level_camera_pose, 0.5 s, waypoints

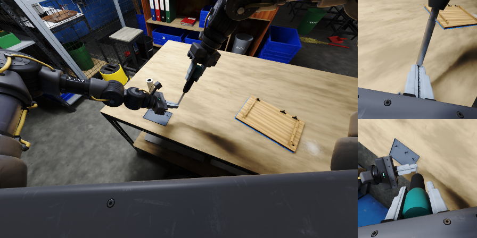R 56 326 418, -37 92 -12, 85 39 36, 36. L -17 483 395, 81 53 26, 30 0 -95, 2. Base. Camera 580, 0 84 54, 100 0 0
R514582355463592488585539536036 L496621349581553526530500405002 B500500500

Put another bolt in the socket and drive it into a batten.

R514582355463592488555532577001 L496620349581553526531500405000
